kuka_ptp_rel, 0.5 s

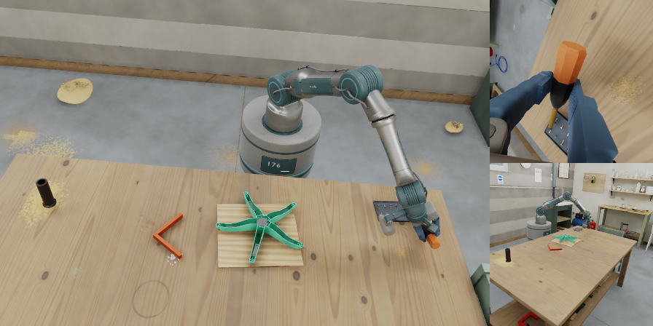R joints -37 51 82 -139 -38 -8, 538 504 54, -4 48 -88, 22 -85 -47, 31. Torso joints 110. Base. Camera 1503 -129 1283, -71 -1 -70, -6 100 6

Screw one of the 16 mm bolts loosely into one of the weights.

PTP_REL {A1 -0.73, A2 -0.68, A3 3.32, A4 2.31, A5 2.11, A6 -2.67}
GRIP(21.8)
